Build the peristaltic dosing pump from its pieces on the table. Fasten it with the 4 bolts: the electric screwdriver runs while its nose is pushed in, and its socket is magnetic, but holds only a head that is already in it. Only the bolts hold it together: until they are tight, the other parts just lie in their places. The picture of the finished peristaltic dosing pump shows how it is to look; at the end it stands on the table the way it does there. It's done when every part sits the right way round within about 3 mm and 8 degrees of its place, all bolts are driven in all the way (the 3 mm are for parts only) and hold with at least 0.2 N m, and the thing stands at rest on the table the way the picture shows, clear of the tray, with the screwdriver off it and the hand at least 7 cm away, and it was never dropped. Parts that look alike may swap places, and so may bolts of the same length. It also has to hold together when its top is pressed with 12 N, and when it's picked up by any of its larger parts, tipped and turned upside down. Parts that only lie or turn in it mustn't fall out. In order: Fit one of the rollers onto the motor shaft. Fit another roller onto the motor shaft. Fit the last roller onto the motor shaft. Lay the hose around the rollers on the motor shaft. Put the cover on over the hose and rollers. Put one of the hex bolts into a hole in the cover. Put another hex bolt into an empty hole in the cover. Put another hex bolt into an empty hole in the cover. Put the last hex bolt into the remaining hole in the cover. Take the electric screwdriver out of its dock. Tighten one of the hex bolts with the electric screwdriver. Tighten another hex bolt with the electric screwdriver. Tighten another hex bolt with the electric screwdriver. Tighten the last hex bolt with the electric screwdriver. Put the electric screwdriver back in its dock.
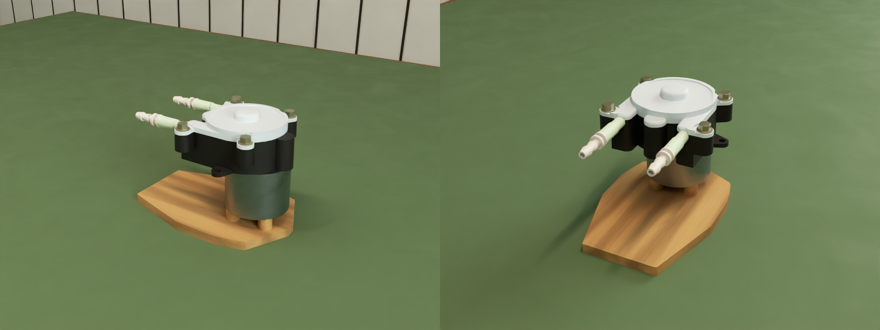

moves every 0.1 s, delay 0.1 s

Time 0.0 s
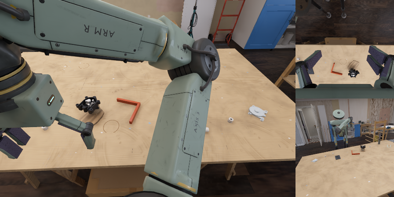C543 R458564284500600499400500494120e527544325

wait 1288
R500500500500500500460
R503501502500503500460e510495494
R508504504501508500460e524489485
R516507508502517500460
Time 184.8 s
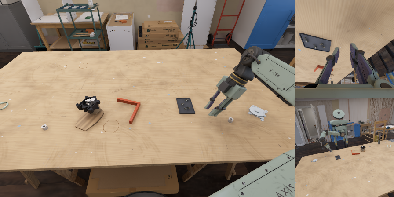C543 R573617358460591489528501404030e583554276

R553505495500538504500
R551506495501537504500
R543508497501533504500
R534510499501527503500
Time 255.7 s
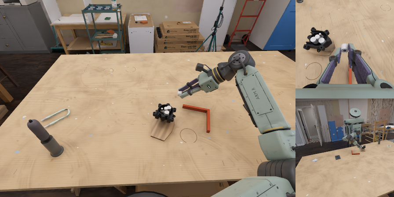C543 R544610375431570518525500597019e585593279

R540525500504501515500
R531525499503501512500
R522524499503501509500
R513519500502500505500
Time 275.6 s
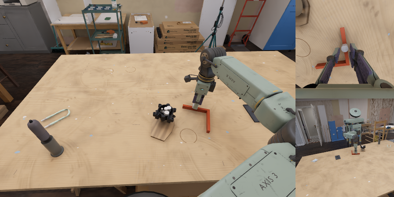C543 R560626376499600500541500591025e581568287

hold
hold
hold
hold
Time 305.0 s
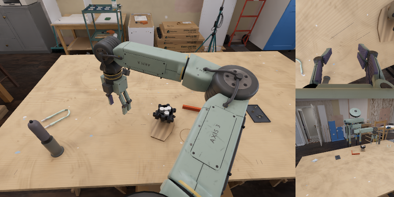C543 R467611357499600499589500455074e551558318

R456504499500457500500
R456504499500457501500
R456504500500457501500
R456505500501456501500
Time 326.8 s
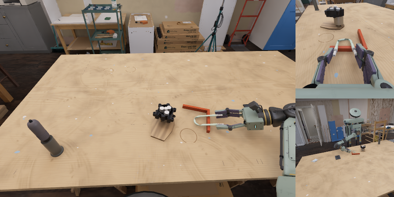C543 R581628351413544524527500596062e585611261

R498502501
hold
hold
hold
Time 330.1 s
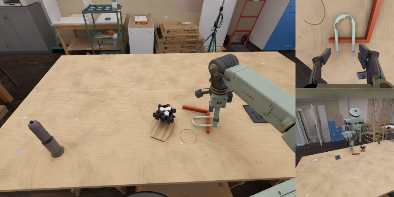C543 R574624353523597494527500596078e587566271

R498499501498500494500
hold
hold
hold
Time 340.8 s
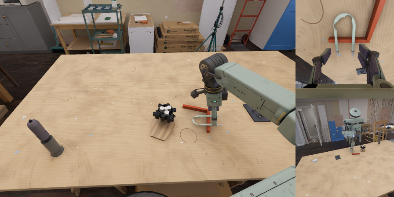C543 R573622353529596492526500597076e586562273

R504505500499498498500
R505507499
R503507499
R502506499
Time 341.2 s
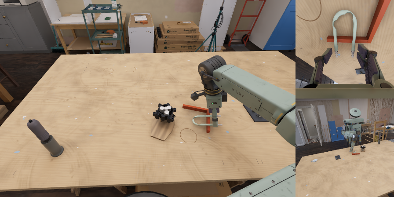C543 R575625353531595492524501597072e586562273

R501505499
R501503500
hold
hold
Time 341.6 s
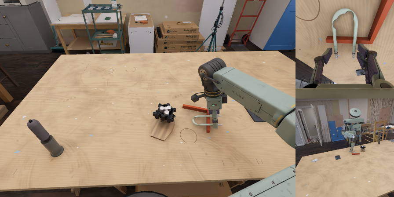C543 R575626353531595492524501597072e586563273

R500500500500500500480
hold
hold
hold
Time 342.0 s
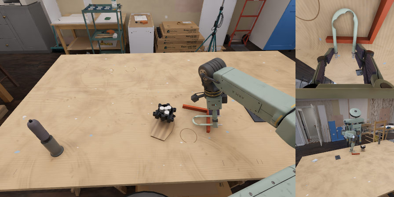C543 R575626353531595492524501597062e586563273

hold
hold
hold
hold
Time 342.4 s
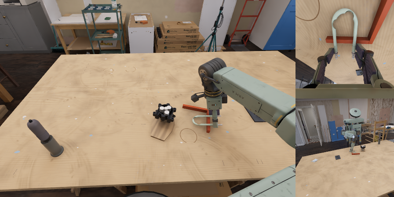C543 R575626353531595492524501597061e586563273

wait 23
R500498500
R500494500
R498487499500501500500
R494479498500504501500
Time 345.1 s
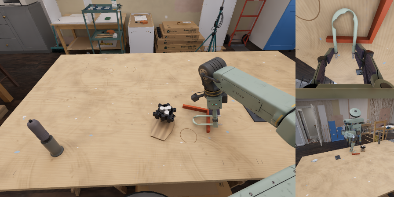C543 R575625353531595492524501597061e586562273

R488471497499510502500e494479504
R483466496499515502500e490467506
R476464494500520503500
R470463494500525504500
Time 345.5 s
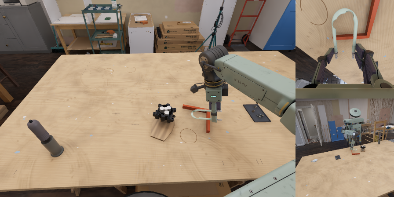C543 R570614352528595487537502593061e584554274

R465465494500529505500
R460468493501532506500e490481505
R457473492502535506500
R454478491503537506500e497492498
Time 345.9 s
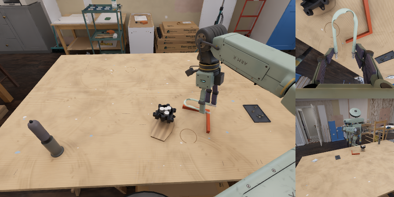C543 R554598348512597479576505565061e579543277

R452486491504539506500
R452495491505541506500
R452505492505540505500e506507492
R453514493505539504500e510518495
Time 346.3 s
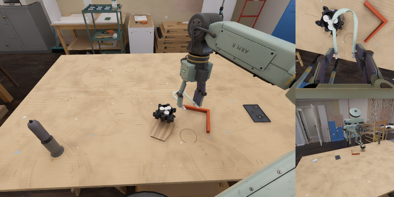C543 R536593345496598483597508521061e578541274

R459521494505534503500e510523498
R467525494505528503500e509522498
R478524496503519502500
R487521498502511501500
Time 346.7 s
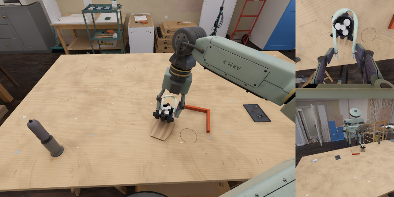C543 R519600341486599495595512472061e582548273

R493516500501506501500
R498510500
hold
hold
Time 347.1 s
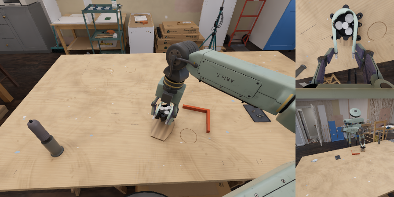C543 R515607341484599497591514462061e583551273

R500500500
hold
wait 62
R500502500
R500503500
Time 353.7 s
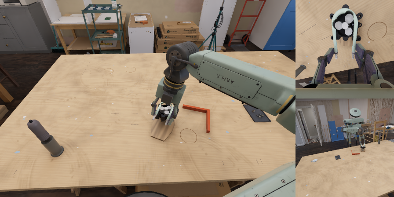C543 R515608341484599498591514462061e583551273

R500504499
R500504499
R500503499
R500503499
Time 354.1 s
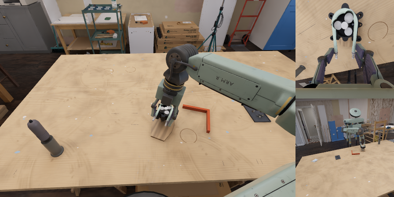C543 R515609341484599498592514462061e583551273

R499502499
R498501498
R498500498500500499500
R499501499500500498500
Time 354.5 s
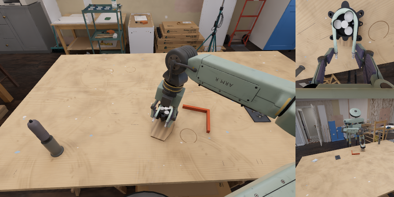C543 R514610340485599498592513462061e583551273

R499502499500499498500
R499502499500499497500
R499503499500500496500
R499503499500500496500
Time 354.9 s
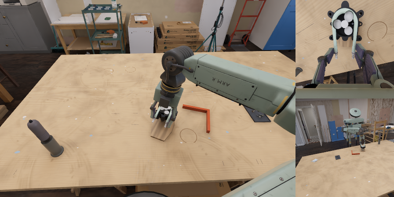C543 R514611340489599498592510463061e582550274

R499503499500500497500
R499503500499500496500
R499504500499500496500e498501509
R499504500500500496500e499506509
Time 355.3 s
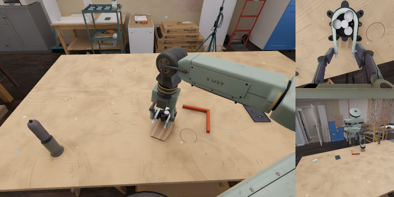C543 R514612340495600499593504463061e581547276

R500503500500500497500e500509507
R500502500500500498500e501509506
R500502500500500498500
R500503500
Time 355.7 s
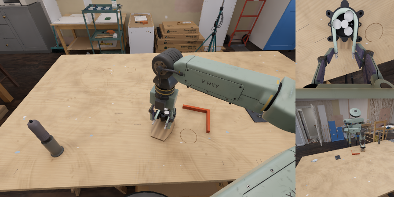C543 R514613340499600499593501463061e581551279

hold
hold
hold
hold
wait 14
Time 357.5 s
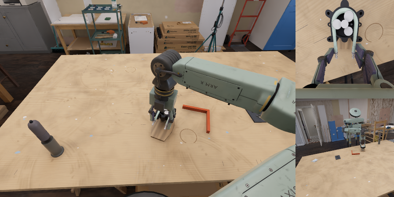C543 R514614340500600499593500463061e581551279

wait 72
R500500500500500500514
R500500500500500500511
hold
hold
hold
hold
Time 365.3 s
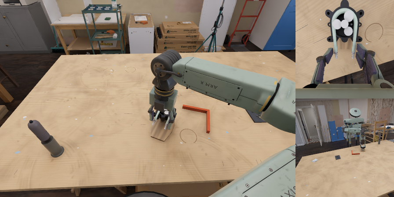C543 R514614340500600499593500463070e581551279

hold
hold
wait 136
R500497500
R500494500
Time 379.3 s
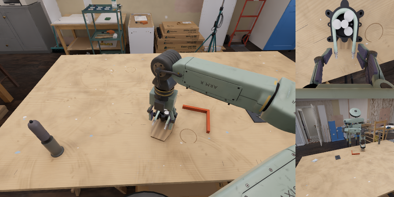C543 R514614340500600499593500463072e581551279

R502490501500502500500
R506486501500503500500
R515484502500507500500
R525485503500512500506
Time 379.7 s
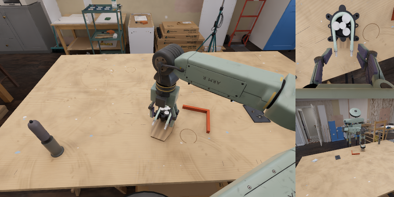C543 R516609340500600499591500459072e580549278

R535489505500517500500
R543493506500521500500
R547496506500524500500e506501478
R548497505500524500500
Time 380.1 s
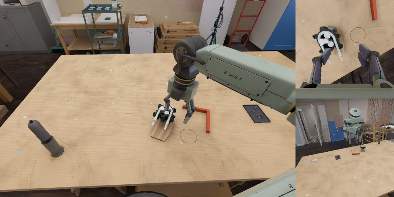C543 R532605343499600499577500436078e583547270

R548499506500524499500
R548500507500524499500
R549502508500524499500
R549503508500525500500
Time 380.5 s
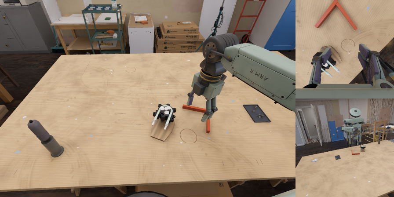C543 R553604346499600499549500413078e584547262

R548504507500524500500
R550505507500524499500
R550506507501524499500
R550506507501524499500
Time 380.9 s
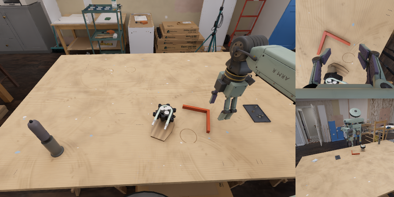C543 R574606350499600499515500401078e585547260

R548508507500523499500
R546509508500523499500
R546509508500524499500
R548509507500524499500
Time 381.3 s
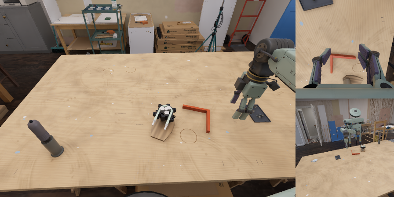C543 R594609353498600500480499402078e585550262

R548511507500523499500
R546513507501523499500
R542514507501521499500
R537513506500518498500
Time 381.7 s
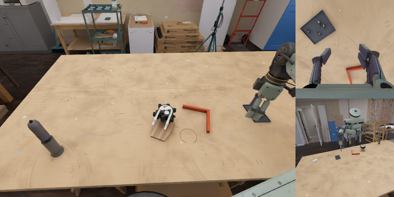C543 R615614356498600500447499415078e585554270

R527511504500513498500
R518508503500509499500
R508504502
hold
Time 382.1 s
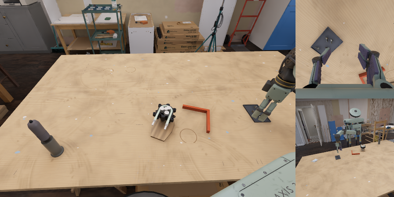C543 R626618357499600500433499426078e584559277

R500500501
hold
hold
hold
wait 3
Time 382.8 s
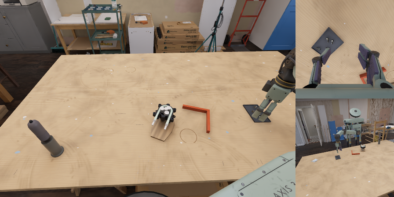C543 R626618358500600500433500426078e584559277

B500498500
B500495500
B500490500
B500486500
B500482500
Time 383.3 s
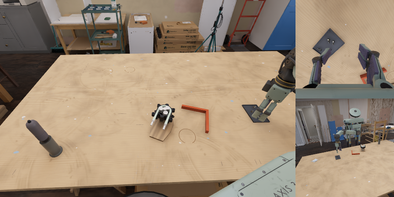C543 R626618358500600500433500426078e584559277

B500478500
B500474500
B500471499
B500469499
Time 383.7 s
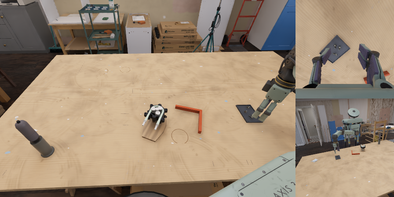C543 R625618358500600500433500426078e586559277

B500465500
B500463500
B500460500
B500458499
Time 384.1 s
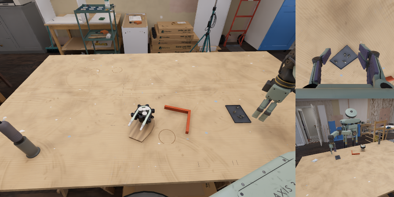C543 R626618358500600500433500426078e586559277

B500458499
B500456499
B500456500
B500455500
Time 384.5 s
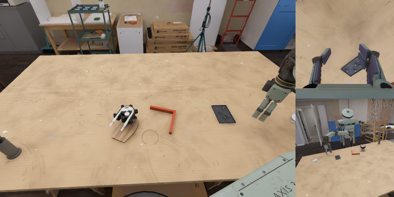C543 R626618358500600500433500426078e586559277

B501456500
B501456499
B500457499
B500458500
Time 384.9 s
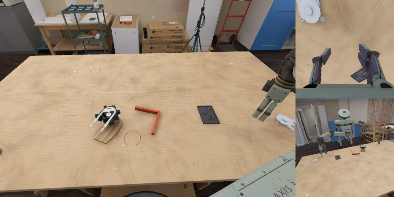C543 R626618358499600500433500426078e586559277

B500459500
B500462500
B500465499
B500468499
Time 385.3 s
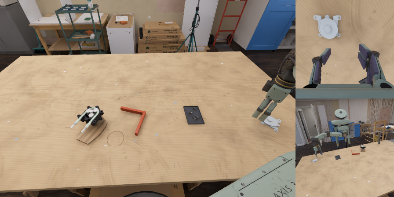C543 R625618358499600500433500426078e586559277

B500470500
B500473500
B500477500
B500481500
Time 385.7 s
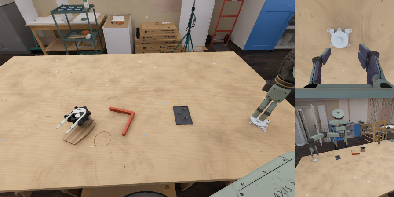C543 R625618358499600500433500426078e584559277

B500485500
B500489500
B500493500
hold
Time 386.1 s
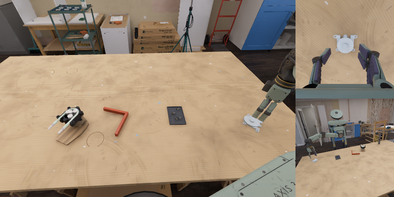C543 R625618358499600500433500426078e584559277

hold
hold
hold
hold
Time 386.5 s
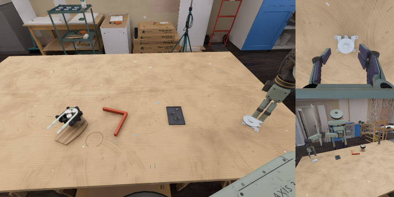C543 R626618358500600500433500426078e584559277

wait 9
R499501500
R498504501
R497508502
R496512503
